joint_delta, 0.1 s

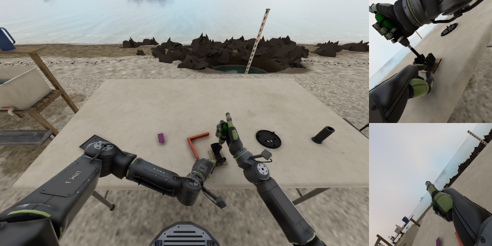R joints -4 29 -15 117 124 -8 -6, 461 -110 201, 32 93 17, 92 -35 15, 0, tips 65 95 80, 22 45 80, 5 38 72, -11 35 69, -29 47 75. L joints 61 11 -109 111 -1 -74 92, 368 -104 -7, 25 -14 -96, -83 47 -28, 0, tips 33 -78 94, 29 -112 120, 5 -41 64, -10 -38 59, -22 -37 55. Torso joints 375. Base. Head 0 45. Camera 102 -1 587, 71 0 -71, 0 -100 0

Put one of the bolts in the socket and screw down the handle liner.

R502498500494499497499500t499500500i500500499m500500499r500501500l500501500 L501498499494516503494501t500500499i500512504m500500500r500500499l500500500 B500500500
